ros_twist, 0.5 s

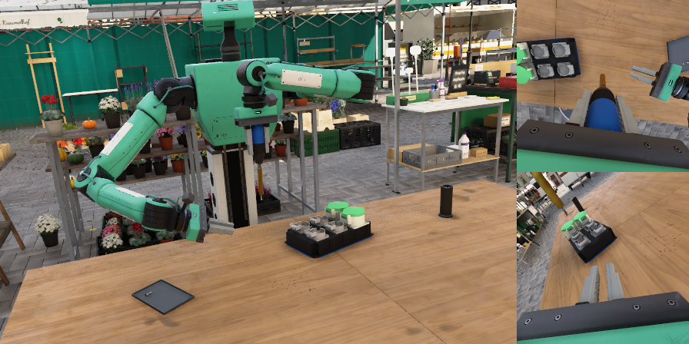R 545 -188 122, 9 93 -35, 93 -20 -30, 12. L 539 -81 338, 1 0 -100, 0 -100 0, 36. Base. Camera 1671 -445 600, -92 29 -27, 32 94 -7

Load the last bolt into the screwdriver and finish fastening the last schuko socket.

right_twist: {linear: {x: 0.027, y: -0.131, z: -0.035}, angular: {x: -0.58, y: 1.02, z: -0.60}}
right_gripper: {position: 0.009}
left_twist: {linear: {x: 0.002, y: 0.204, z: 0.017}, angular: {x: 0.01, y: 0.01, z: -0.02}}
left_gripper: {position: 0.000}
cmd_vel: {linear: {x: 0.000, y: 0.000}, angular: {z: 0.000}}
